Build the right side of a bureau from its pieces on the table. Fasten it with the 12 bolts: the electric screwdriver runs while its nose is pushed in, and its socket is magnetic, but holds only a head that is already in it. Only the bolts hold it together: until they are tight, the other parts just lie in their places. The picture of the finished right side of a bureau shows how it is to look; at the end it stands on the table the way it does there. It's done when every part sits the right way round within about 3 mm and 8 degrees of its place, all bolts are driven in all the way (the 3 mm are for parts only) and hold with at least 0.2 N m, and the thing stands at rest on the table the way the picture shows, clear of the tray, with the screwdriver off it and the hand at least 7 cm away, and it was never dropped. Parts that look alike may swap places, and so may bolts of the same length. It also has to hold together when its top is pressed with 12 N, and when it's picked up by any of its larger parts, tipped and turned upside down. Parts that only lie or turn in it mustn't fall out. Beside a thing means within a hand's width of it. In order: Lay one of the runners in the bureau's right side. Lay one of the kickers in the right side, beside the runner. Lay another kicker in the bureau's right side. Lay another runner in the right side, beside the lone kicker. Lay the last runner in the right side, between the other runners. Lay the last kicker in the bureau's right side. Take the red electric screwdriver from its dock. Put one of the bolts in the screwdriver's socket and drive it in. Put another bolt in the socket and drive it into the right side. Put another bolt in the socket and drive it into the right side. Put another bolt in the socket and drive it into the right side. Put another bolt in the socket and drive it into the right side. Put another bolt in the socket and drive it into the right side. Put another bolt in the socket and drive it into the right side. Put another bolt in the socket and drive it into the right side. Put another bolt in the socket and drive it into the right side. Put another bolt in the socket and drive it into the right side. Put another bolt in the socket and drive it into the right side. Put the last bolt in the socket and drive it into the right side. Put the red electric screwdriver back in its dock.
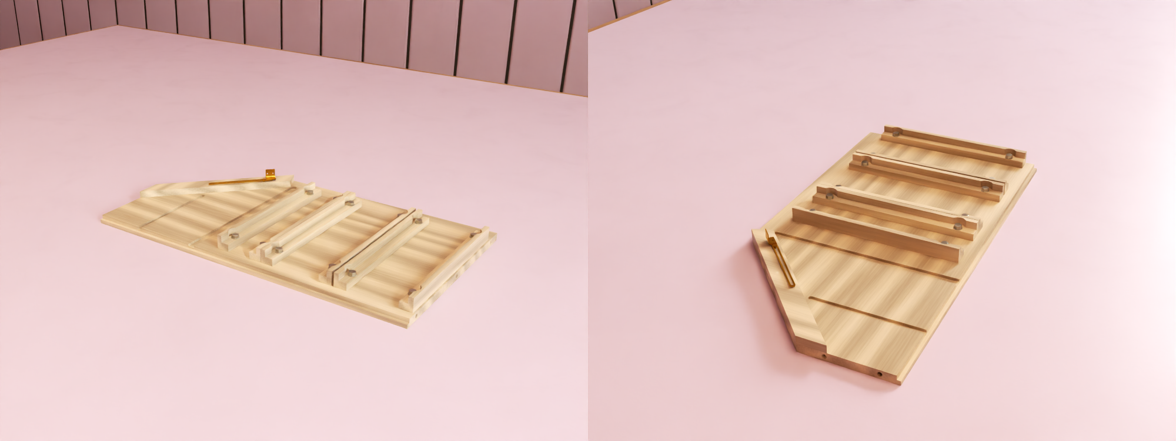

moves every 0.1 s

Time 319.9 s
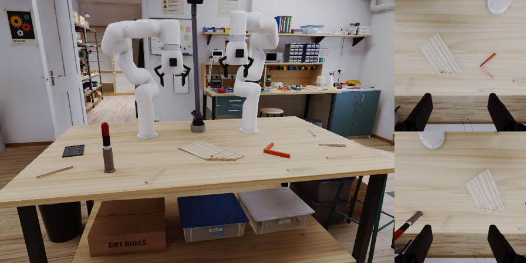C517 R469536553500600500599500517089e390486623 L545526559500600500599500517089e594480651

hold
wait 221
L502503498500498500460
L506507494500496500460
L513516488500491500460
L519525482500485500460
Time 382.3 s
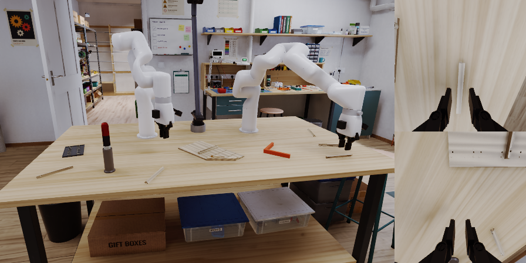C517 R458593539500600500569500427018e408480617 L678606535500600500526500403030e596505590

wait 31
L501501500500501500494
L504504500
L509508501500502500500
L513511502500503500500
L514513503500504499500
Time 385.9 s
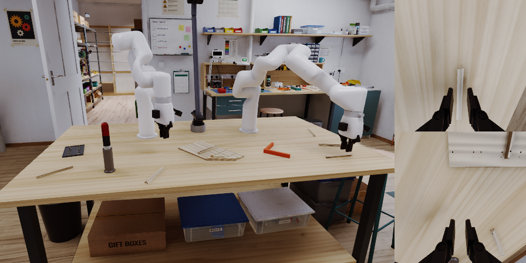C517 R458593539500600500569500427018e408480616 L682609535499600500523500403024e599507588

L511514502
L506514501500502500500
L504511501
L501509501
L499506499
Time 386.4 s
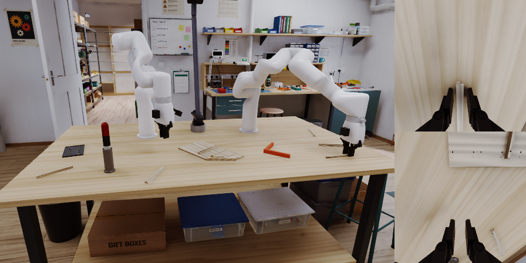C517 R458593539500600500569500427018e408480616 L685615535500600500519500402024e602511586

L500504501
hold
hold
hold
L500500500500500500476
hold
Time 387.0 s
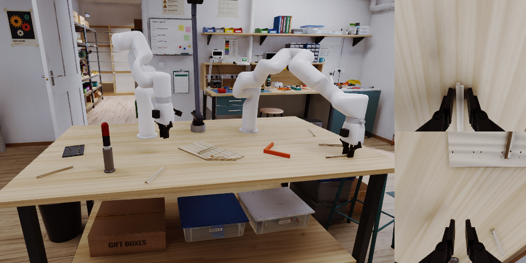C517 R458593539500600500569500427018e408480616 L685616536500600500519500402024e602511586

hold
hold
hold
hold
hold
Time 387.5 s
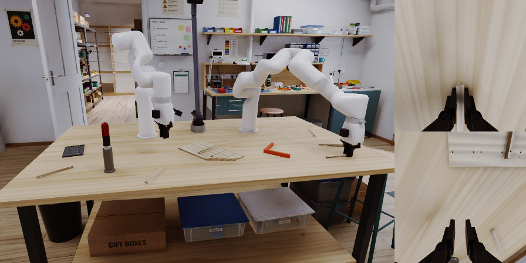C517 R458593539500600500569500427018e408480616 L685616536500600500519500402012e602511586

hold
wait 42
R502498500500499500500 L500498500
R509494501500497499500 L500493500
R519488502500493497500 L498487500
R529481503500488496500 L494480500500502502500
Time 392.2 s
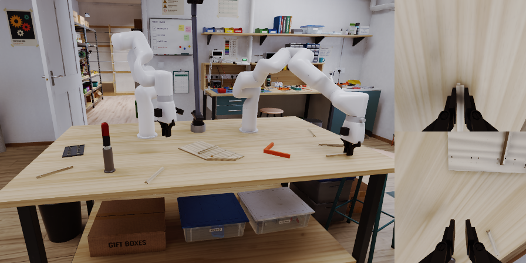C517 R462590540502600500572499431018e408480617 L685614536500600500520500402012e602510587

R538474504499484495500 L484478499500505504500
R544469504498481494500 L472480498500509507500
R545469504499481493500 L459486496499513510500
R546470504499481493500 L451489496499515511500
R546470504498481494500 L446489496498516512500
